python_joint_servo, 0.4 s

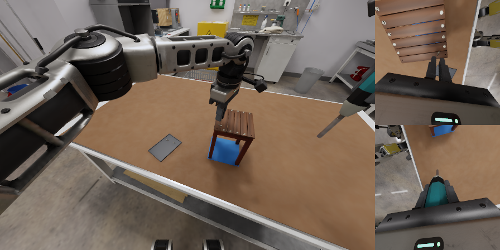R joints 135 73 -104 103 -70 115 -41, 355 -377 398, 0 0 -100, 96 -27 0, 34. L joints 100 -12 -96 56 -77 89 -61, 463 -116 243, 0 0 -100, -79 61 0, 9. Torso joints 412. Base. Head 0 44. Camera 122 0 529, 72 0 -70, 0 -100 0
right.servo_j([2.354, 1.272, -1.811, 1.798, -1.222, 2.014, -0.718])
right.gripper.move(0.034)
left.servo_j([1.746, -0.205, -1.678, 0.982, -1.350, 1.546, -1.057])
left.gripper.move(0.009)
torso.move(0.412)
base.move(0.000, 0.000, 0.000)
head.move(-0.001, 0.770)

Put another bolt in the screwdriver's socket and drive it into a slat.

right.servo_j([2.356, 1.270, -1.809, 1.796, -1.220, 2.016, -0.717])
right.gripper.move(0.001)
left.servo_j([1.730, -0.201, -1.687, 0.990, -1.360, 1.531, -1.074])
